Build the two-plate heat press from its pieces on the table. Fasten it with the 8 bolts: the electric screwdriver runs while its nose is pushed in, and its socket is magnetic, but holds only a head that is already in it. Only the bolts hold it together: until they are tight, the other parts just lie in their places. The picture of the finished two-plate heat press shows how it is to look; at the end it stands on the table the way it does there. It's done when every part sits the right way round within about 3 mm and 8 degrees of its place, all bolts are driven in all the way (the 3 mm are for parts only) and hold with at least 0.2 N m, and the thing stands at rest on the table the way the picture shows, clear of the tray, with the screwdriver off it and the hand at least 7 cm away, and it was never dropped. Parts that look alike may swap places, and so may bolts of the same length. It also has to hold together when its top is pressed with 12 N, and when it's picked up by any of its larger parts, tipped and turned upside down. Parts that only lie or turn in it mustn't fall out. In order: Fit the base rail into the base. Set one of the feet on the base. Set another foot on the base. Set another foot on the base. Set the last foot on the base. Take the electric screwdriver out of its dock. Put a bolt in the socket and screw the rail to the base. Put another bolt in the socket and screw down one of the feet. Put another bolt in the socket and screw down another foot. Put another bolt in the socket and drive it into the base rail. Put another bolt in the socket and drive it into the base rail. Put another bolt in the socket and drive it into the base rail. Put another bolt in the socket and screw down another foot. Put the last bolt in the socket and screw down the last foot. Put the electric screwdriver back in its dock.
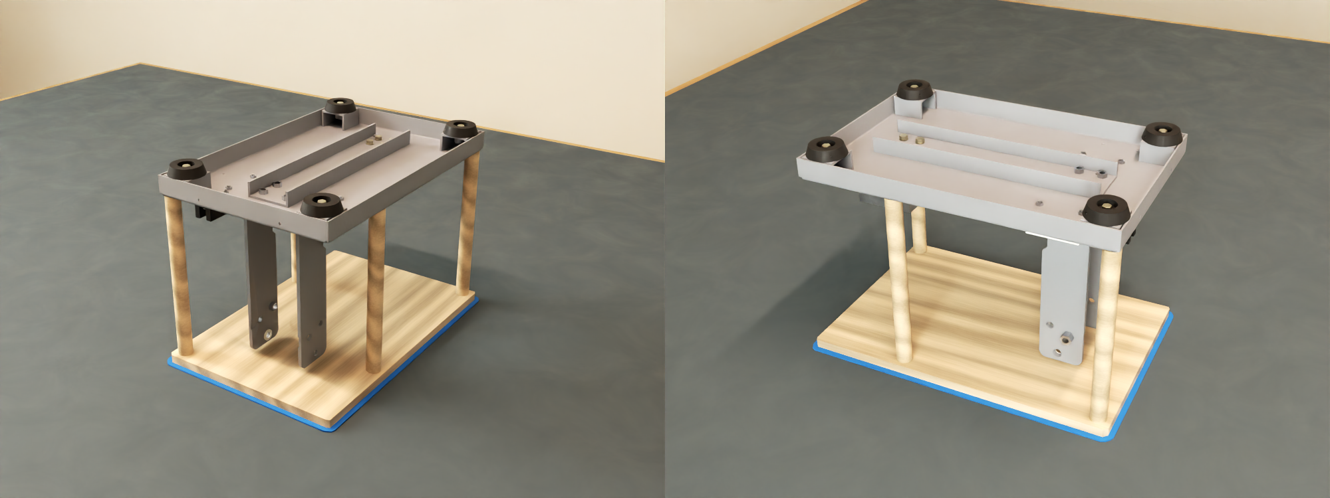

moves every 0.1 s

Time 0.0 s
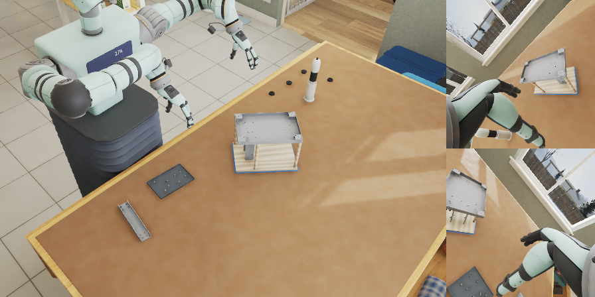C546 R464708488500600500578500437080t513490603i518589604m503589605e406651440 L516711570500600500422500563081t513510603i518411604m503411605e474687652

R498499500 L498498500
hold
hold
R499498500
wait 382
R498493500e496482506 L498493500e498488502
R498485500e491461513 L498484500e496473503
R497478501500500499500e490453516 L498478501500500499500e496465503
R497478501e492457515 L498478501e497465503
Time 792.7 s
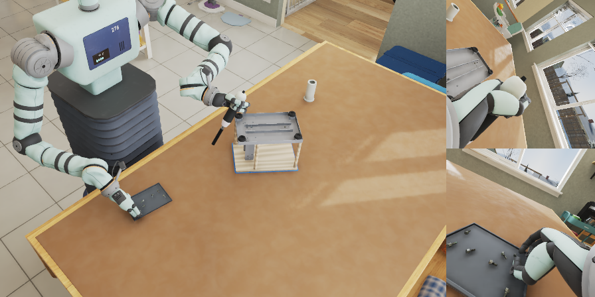C546 R427782449537592512555489417003t515528590i515551591m506536562e330743494 L515695480547484413418455464000t530447587i516471564m505473562e495699577

L459505477493503513500
L463517481492503513500m499487485e481515478
L469529485492503513500
L475538488493504513500
L479542490493504513500e479526498
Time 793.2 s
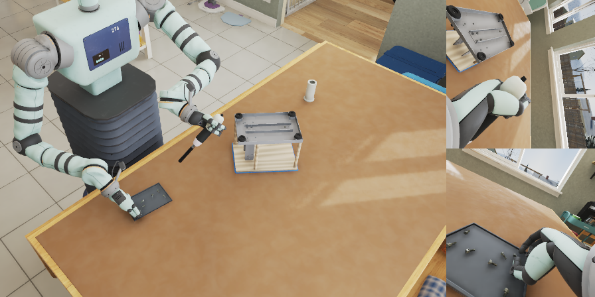C546 R427782449537592512555489417003t515528590i515551591m506536562e330743493 L495710468546482413431431478000t530447587i516471564m504473562e484709567

L483544492493503513500
L485546494493503513500
L487547495493504512500e482524505
L488547495493504512500
L489547495493504513500
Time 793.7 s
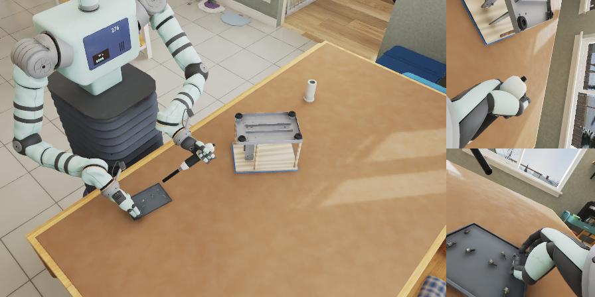C546 R427782449537592512555489417003t515528590i515551591m506536562e330743493 L487736464546479413448415493000t530447587i516471564m504473562e473723568

L489546495493504513500m501488485e482516503
L489543497494503512500
L491537498495503510500
L494526499497502507500
L496515500499502505500
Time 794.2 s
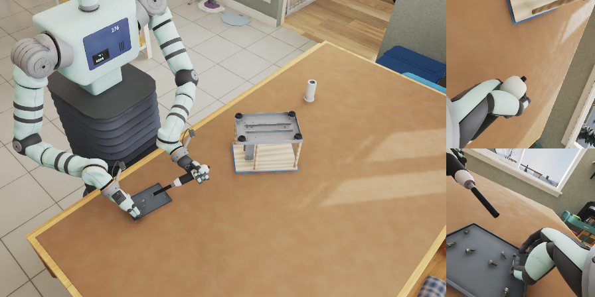C546 R427782449537592512555489417003t515528590i515551591m506536562e330743493 L482756461545478414464407504000t530447587i516471564m505473562e463730569

L499506501
L500501501
L500499501500500501500
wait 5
Lt499489493
hold
hold
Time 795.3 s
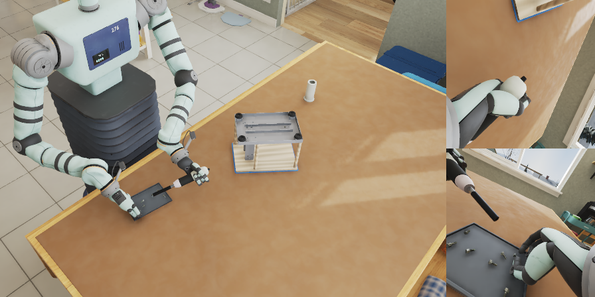C546 R427782449537592512555489417003t515528590i515551591m506536562e330743493 L482757461545479413465406505000t530447587i516471564m505473562e462730569

hold
hold
hold
hold
hold
hold
Lt497489493
hold
hold
hold
hold
hold
hold
hold
hold
hold
Lm500487485
hold
Lt498489492
hold
hold
hold
hold
hold
hold
hold
Lt498490494
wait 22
Lt497489493
hold
hold
hold
hold
hold
hold
hold
hold
hold
hold
Lt498490493
hold
hold
hold
Lm500487486
hold
hold
hold
hold
hold
hold
hold
hold
hold
hold
Lt499490494
Lm500488485
hold
hold
hold
hold
hold
hold
Lt498489493
hold
hold
Lm501487485
Lt497489493
hold
hold
hold
hold
hold
hold
hold
hold
hold
Lm500487485
hold
Lt498489493
hold
hold
hold
hold
hold
hold
L497498499
L494499496
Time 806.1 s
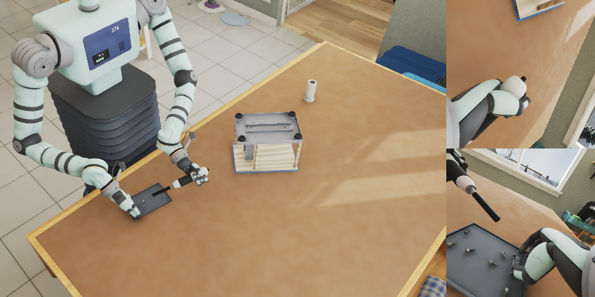C546 R427782449537592512555489417003t515528590i515551591m506536562e330743493 L481757460545479413465406505000t530447587i516471564m505473562e462730569

L490501493
L486504490
L486504491e491494485
L490501493m500487485
L495499497
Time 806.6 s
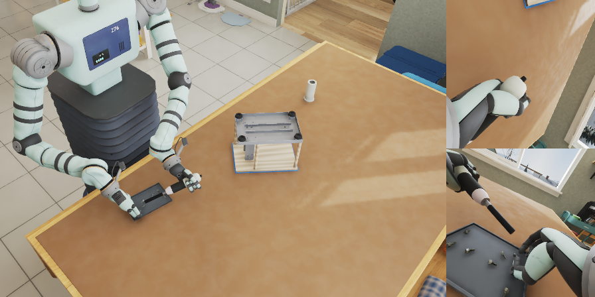C546 R427782449537592512555489417003t515528590i515551591m506536562e330743493 L475759455545479413465406505000t530447587i516471564m505473562e457728562

Lt498489492
hold
L500498501
hold
hold
hold
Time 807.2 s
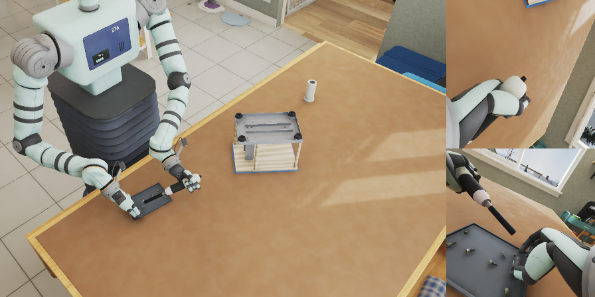C546 R427782449537592512555489417003t515528590i515551591m506536562e330743493 L475760455545479413465406505000t531447587i516471564m505473562e456728562

hold
hold
Lt498490494
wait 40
Lt497489493
hold
hold
hold
hold
hold
hold
hold
hold
hold
hold
Lt498490493
hold
hold
hold
hold
hold
hold
hold
hold
hold
hold
hold
hold
Lt499490494
hold
hold
hold
hold
hold
hold
hold
Lt498489493
hold
hold
hold
Lt497489493
hold
hold
hold
hold
hold
hold
hold
hold
hold
hold
hold
hold
hold
hold
hold
Lt498489493
hold
hold
hold
hold
hold
hold
hold
hold
hold
hold
hold
hold
hold
Lt498489492
hold
hold
hold
hold
hold
Lm500488485
hold
Lt498490494
hold
hold
hold
R500499501
R500501502
R500503502499501499500
R500504502
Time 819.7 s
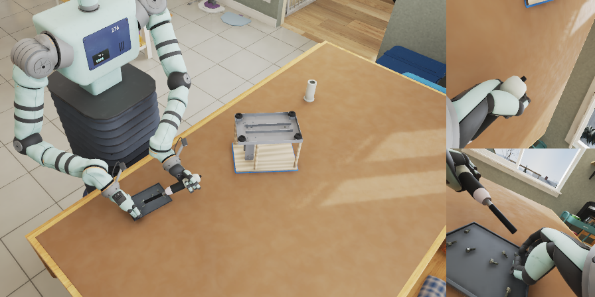C546 R427783449538592511554488417002t515529590i515551591m506536562e331743494 L475760455545479413465406505000t530447587i516471564m504473561e456728562

R500503502
R500503501t499499501
Rt499498502
hold
Rt498497503
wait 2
Rt498497504
Rt498496504
Rt498498503i500499500
Rt499499501
Rt500502500i501496499m500500498
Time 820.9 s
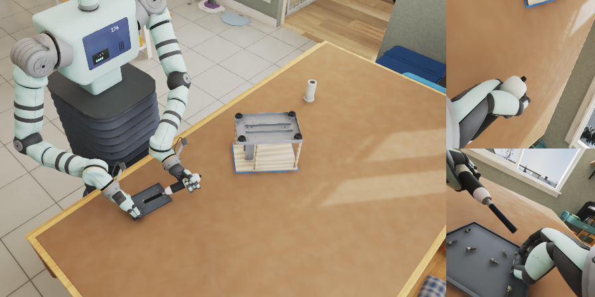C546 R427783449538592511554488417001t515529589i515550591m506536562e331743494 L475759455545479413465406505000t530447587i516471564m504473561e456728562

Rt500505498i501495497m500500497
Rt500504499i501496498
Rt499503500i500497499m500500497
R500501501500500500500t499502500i500498500m500500497
Rt499503500i500498500
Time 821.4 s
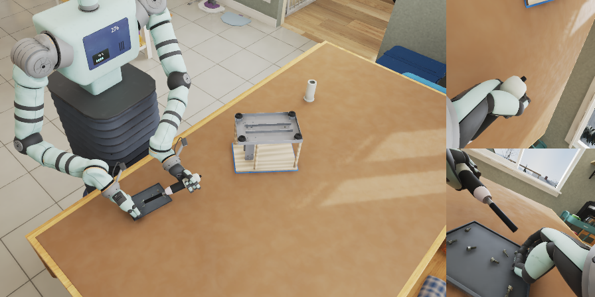C546 R427783449538592512554489417000t516533588i516546590m506536558e331744495 L475760455545479413465406505000t530447587i516471564m504473561e456728562

Ri500497499m500500497 Lm501487485
Rt499503500
Rm500500497
hold
Ri501496499
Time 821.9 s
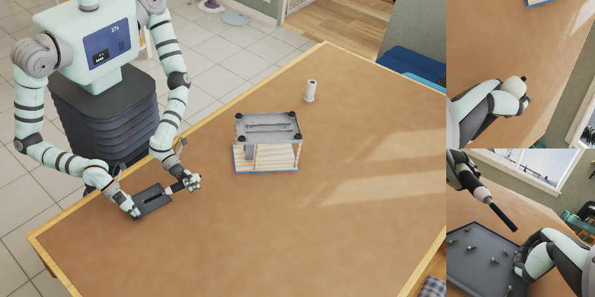C546 R427783449538592512554488417000t516534588i516545590m506536554e331744495 L475760455545479413465406505000t530447587i516471564m505473562e456728562

Rm500501499
Rm500501499
R500499501t499504499
R500495501m500501499
R500491501502501499500t500504499i500496498
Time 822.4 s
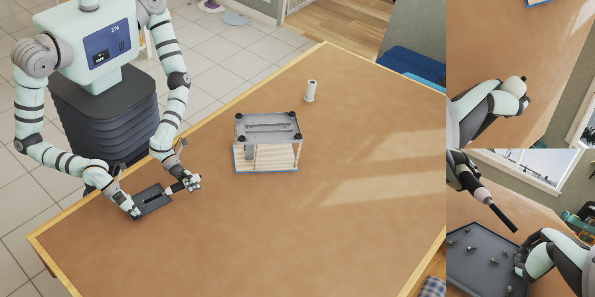C546 R427783449538592512554489417000t515534589i516545591m506537553e331744495 L475760455545479413465406505000t530447587i516471564m505473562e456728562

R500489501508502498500i500495497 Lm500487485
R500490501514502497500t501505498
R501491501517503495500
R501492500517504495500
R501493500518504495500
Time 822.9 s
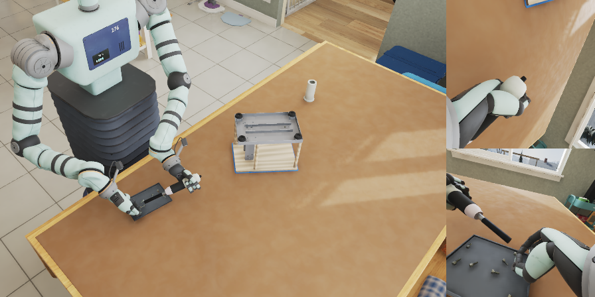C546 R428778449545584532549507413000t515534589i516545591m506538553e330742490 L475760455545479413465406505000t530447587i516471564m505473562e456728562

R500493500518503495500
R501493501517503495500
R501493501517503496500
R500493501518503496500
R501494502516503496500
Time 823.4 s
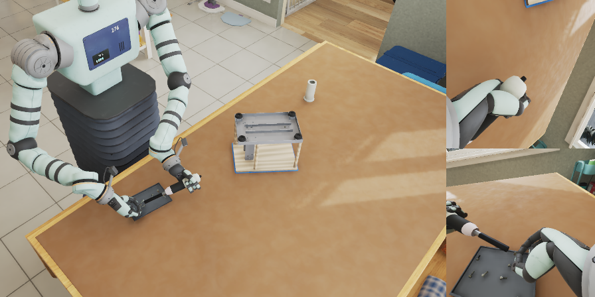C546 R429775450554564554545532417000t515534589i516545591m506538553e330739484 L475760455545479413465406505000t530447587i516471564m505473562e457728562

R504495503509502497500
R505496503504501499500 Lt497489493m500487485
R504497503
hold
hold
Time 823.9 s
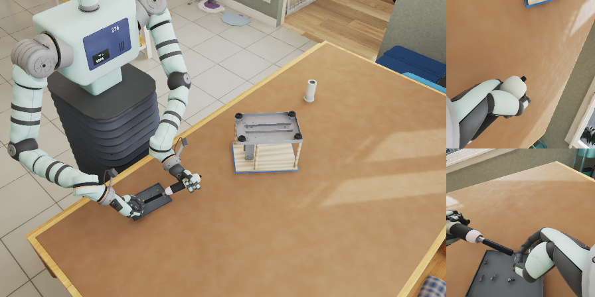C546 R431774451557558559545539419000t515534589i516545591m506538553e332739483 L475760455545479413465406505000t530447587i516471564m505473562e457728562

Ri501496498
hold
hold
Ri501495498
hold
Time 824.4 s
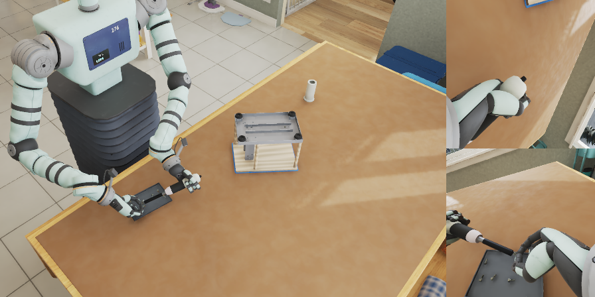C546 R431774451557558559545539419000t515534589i516545591m506538553e332739483 L475760455545479413465406505000t530447587i516471564m505473562e457728562

Rt501505497
R501498502500500499500
R502497503 Lt498490493
R502497503
R502497503
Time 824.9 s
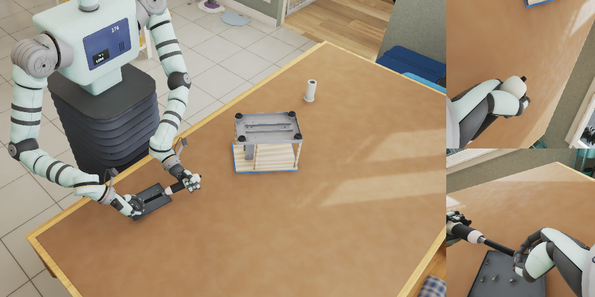C546 R431773451557557559545538419000t515534590i516544591m506538553e332739483 L475760455545479413465406505000t530447586i516471564m505473561e457728562

R502498503
hold
R501499502t502506497
R501500502
R501499502498498504500
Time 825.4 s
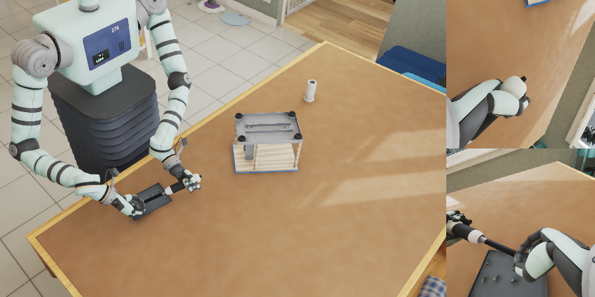C546 R432774452556558559545538419000t515534590i516545591m506538553e332740484 L475760455545479413466406505000t530447586i516471564m505473561e457728562

R501497501495496508500
R501496501494495511500
R501496501493494512500
R501496500493495512500
R500496500494496510500
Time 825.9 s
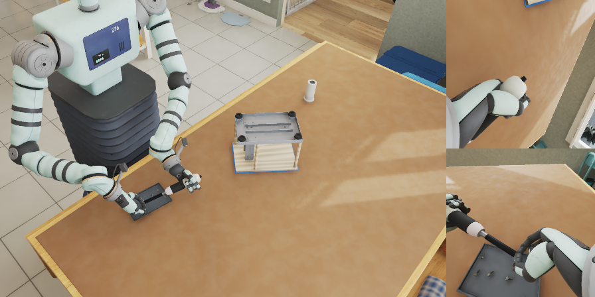C546 R432773451539573556545538419000t516534590i516545592m506538553e336737477 L475760455545479413465406505000t530447586i516471564m505473561e457728562

hold
R500498501498499501500
R500499502495500499500
R499498502491502497500 Lt499490494
R499498502488504496500
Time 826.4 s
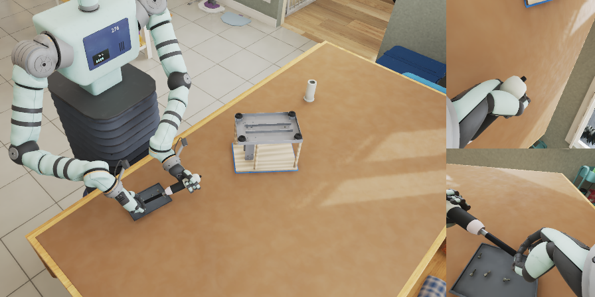C546 R432773451538580547544529415000t516534590i516544591m506538553e335737477 L475760455545479413465406505000t530447586i516471564m505473561e457728562

R500498503486504495500
R500498503485504494500
R500498503484504494500
R500498502484504494500
R500498502484505494500
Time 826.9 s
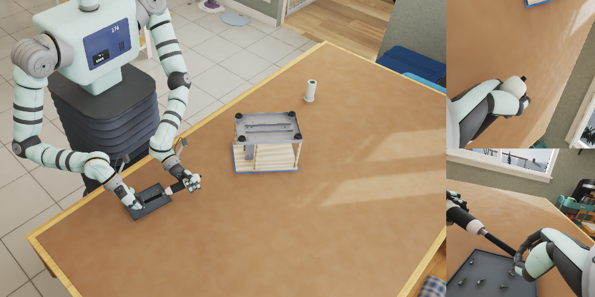C546 R432773451548585523540502408000t516534590i516544591m506538553e332742489 L475760455545479413465406505000t531447587i516471564m505473562e457728562

R500499503485505494500
R499499503485504495500
R499499503484504495500
R500499502484505494500 Lt497489493
R500499502484505494500
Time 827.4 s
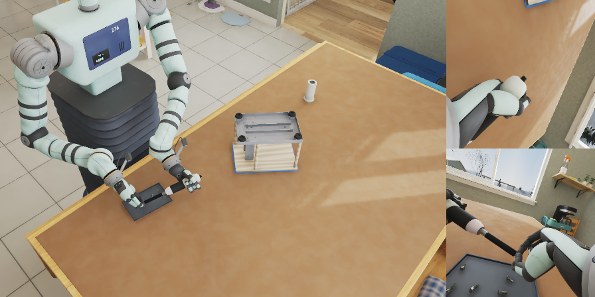C546 R432773450559581491529469410000t516535590i516544591m506538553e332746505 L475760455545479413465406505000t531447587i516471564m505473562e456728562

R500499502485504495500e506505528
R500499502485504495500e507503524
R500499502486504496500e510503524
R501498502492504502500e506501509
R501497502500504507500e501500489
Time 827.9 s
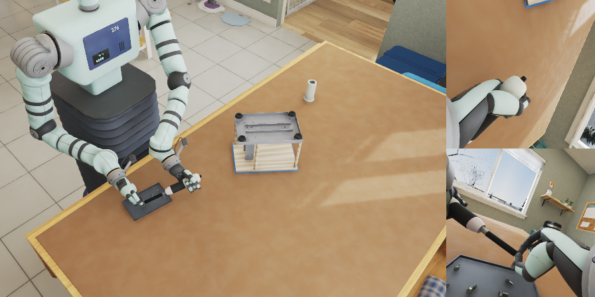C546 R432773450559575471522450416000t516535590i516544591m506538553e335748517 L475759455545479413465406505000t530447587i516471564m505473562e456728562

R501497501507501508500
R501498500512497507500
R500497500515496507500t502505497
R500497501516495507500
R501497501515495506500
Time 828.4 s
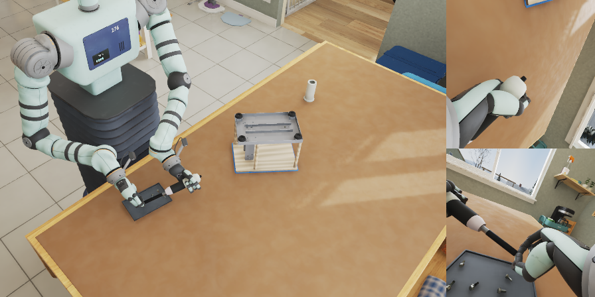C546 R432773450549587493532475408000t516535589i516544591m506538553e334747504 L475760455545479413465406505000t530447587i516471564m505473561e457728562

R501497500515495506500t502506497i500495497
R501497500515495507500
R500497500515496507500e506493473
R500497501516496506500i501496498
R501497500516495506500
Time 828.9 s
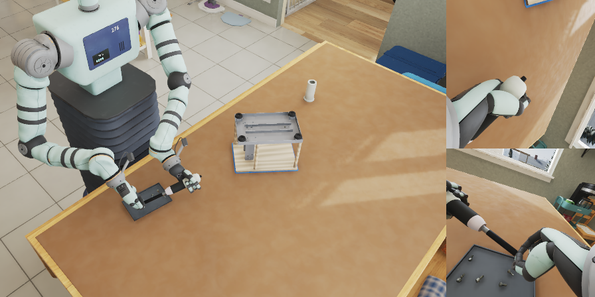C546 R432773451539590522540506408000t516536589i516544591m506538553e336743491 L476760455545479413465406505000t530447587i516471564m505473561e457728562

R501497500515495506500
R501498500515496506500
R501498500515496507500
R500497500515495506500
R500497500511496504500t500505498i501495497
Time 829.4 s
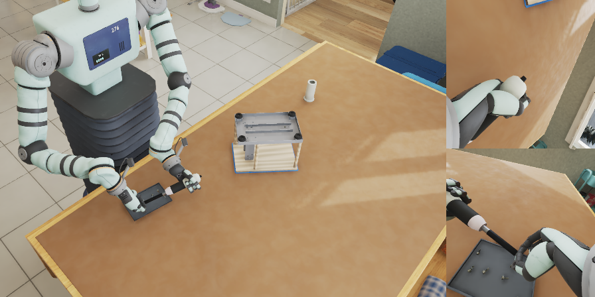C546 R432773451526583549545534417000t516536589i516543591m506538553e341740480 L476760455545479413465406505000t530447587i516471564m505473561e457728562

R500498500506498503500
hold
hold
R499498502500500500500
hold
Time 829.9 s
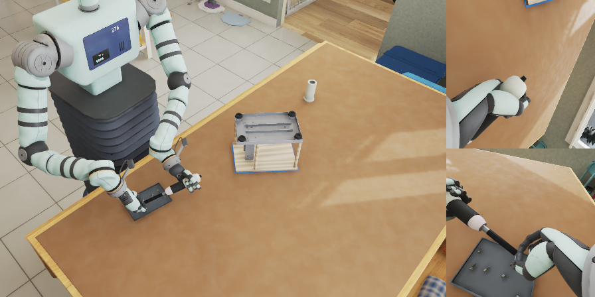C546 R432773451524582552545538419000t516536590i517543591m506538553e342739478 L475760455545479413465406505000t530447587i516471564m505473561e457728562

R500498501
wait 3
Rt499503498i499496498
Rt499502499i499497499
R498499501501500499500m500500501
R496499500m500499502 Lt498489493
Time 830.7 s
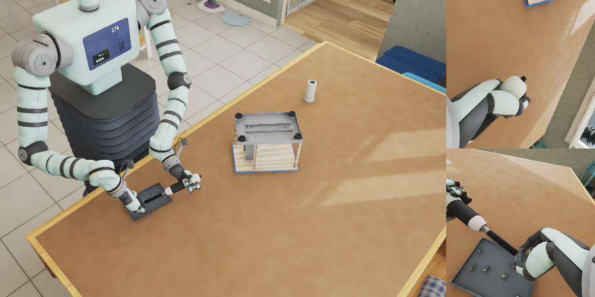C546 R431773451525581553545538419000t515536590i516543592m506538553e342739478 L475760455545479413465406505000t530447587i516471564m505473561e456728562

R497499500500501499500m500499503
hold
Rt500502499i500498498m500500502
Rm500500502
Rt500501500
hold
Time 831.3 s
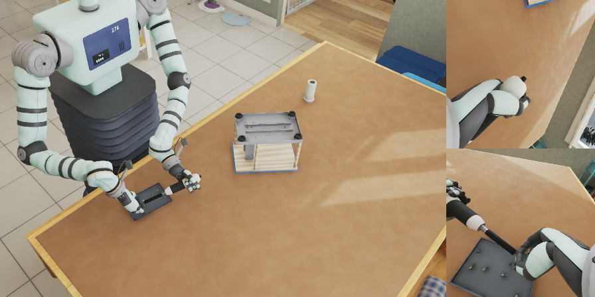C546 R431773451526581552545538419000t515536590i516544592m506537556e341739478 L475760455545479413465406505000t530447587i516471564m505473561e456728562

Ri500498499
Rm500500501
Lm499487486
hold
R499498501
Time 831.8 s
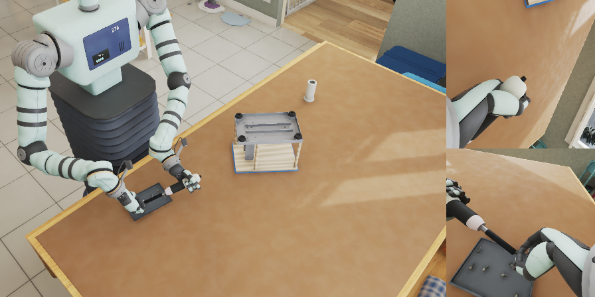C546 R431773451526581552545538419000t515536590i516544592m506537557e341739478 L475760455545479413465406505000t530447587i516471564m504473561e456728562

R498499500
R497499500 Lm501487486
hold
hold
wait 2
Lt498489492
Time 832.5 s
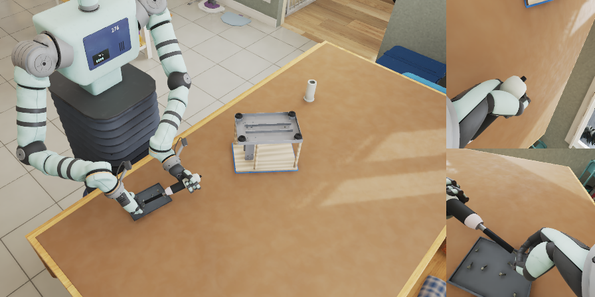C546 R430774450526581552545538419000t515536590i516544592m506537558e341739478 L475760455545479413465406505000t530446586i516471564m505473561e456728562

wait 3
Lm500488485
Rt500500499i500499499m500500501
Rt500497500i500502499m500500502
R498498501t500493500i499506499m500499503
R495499500t500492501i499507500m500499503 Lt498490494
R493500498 L500496502
R491501496m499500502 L501493504
R495500497t500499500 L502487507e511499506
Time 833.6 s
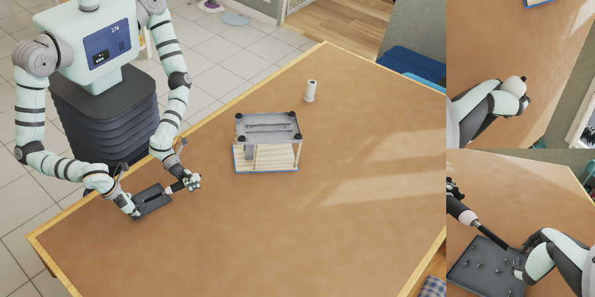C546 R427774449526581552545538419002t515528591i515551592m506536561e338738478 L476759456545479413465406505000t530447587i516471564m504473561e457728563

R502498499m500501501 L502479511
R507497501 L503474514
R508497501 L504473514
R507497501 L503477512
R505498501 L502482508e511496505
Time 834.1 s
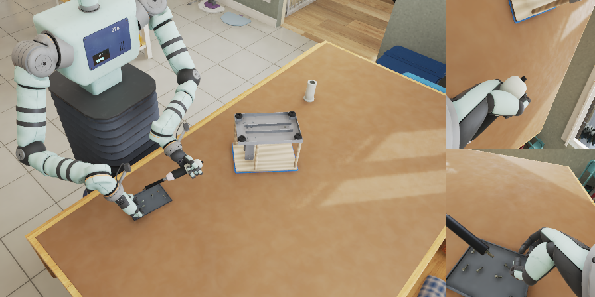C546 R430774448526581552545538419003t515528590i515551592m506537562e341738477 L477747462545479413466406504000t530447587i516471564m504473561e465729569

L501489505
R500498501
hold
L499497501
hold
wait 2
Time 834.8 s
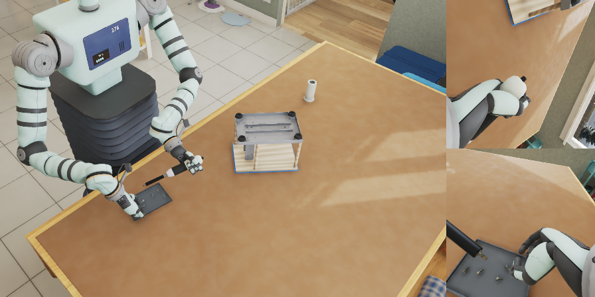C546 R431774448526581552545538419003t515528590i515551592m506537562e342738477 L477745463545479413465406505000t530447587i516471564m504473561e467728570

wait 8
Lm501487486
hold
hold
hold
hold
hold
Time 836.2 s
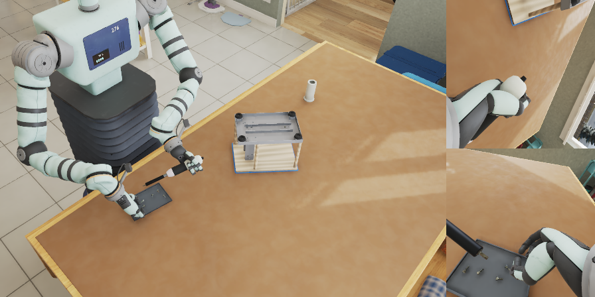C546 R431774448526581552545538419003t515528590i515551592m506537562e342738477 L477745463545479413465406505000t531447587i516471564m505473562e467728570

hold
hold
Lm500488485
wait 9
Lt497490493
hold
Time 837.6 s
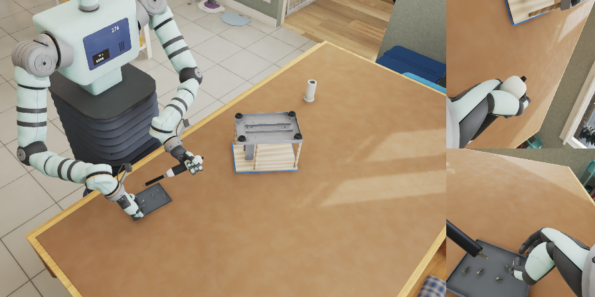C546 R431774448526581552545538419003t515528590i515551592m506537562e342738477 L477745463545479413465406505000t530446586i516471564m505473561e467728570

hold
hold
hold
hold
hold
Lt498490494
Lm500488485
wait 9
Lm500487486
hold
hold
hold
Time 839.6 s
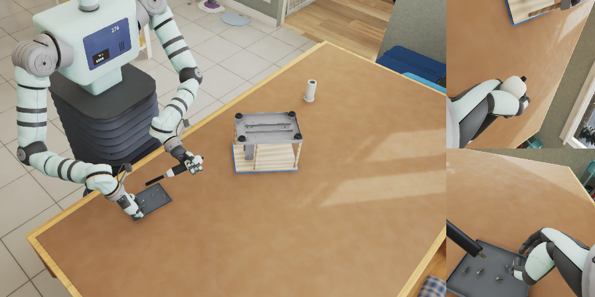C546 R431774448526581552545538419003t515528590i515551592m506537562e342738477 L477745463545479413465406505000t530446586i516471564m504473561e467728570

hold
hold
hold
hold
hold
hold
hold
hold
hold
Lt498490493
hold
hold
hold
hold
hold
hold
hold
hold
hold
hold
Lm500488485
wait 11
Lm501487486
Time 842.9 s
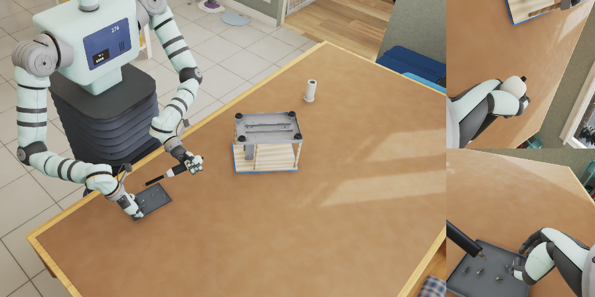C546 R431774448526581552545538419003t515528590i515551592m506537562e342738477 L477745463545479413465406505000t530446586i516471564m505473561e467728570

hold
hold
hold
hold
hold
hold
hold
hold
hold
Lm500488485
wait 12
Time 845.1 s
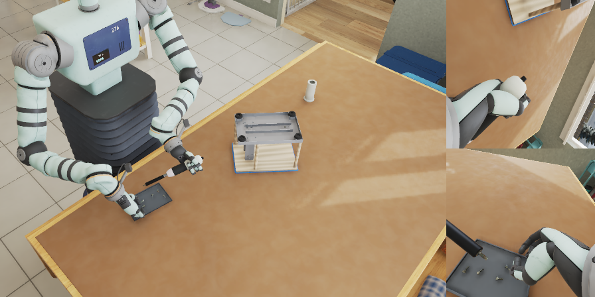C546 R431774448526581552545538419003t515528590i515551592m506537562e342738477 L477745463545479413465406505000t530446586i516471564m505473561e467728570

hold
hold
hold
hold
hold
hold
hold
hold
Lm500487486
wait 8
Lm500488485
Li502491478
hold
hold
hold
Lt498490494
hold
hold
hold
hold
hold
hold
